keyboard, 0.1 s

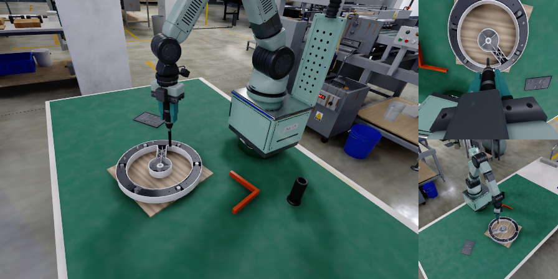R -113 398 675, 0 100 0, -92 0 39, 29. Camera 616, 4 58 81, 100 -6 0

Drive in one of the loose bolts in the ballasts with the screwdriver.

> a16 f5 w14 x28
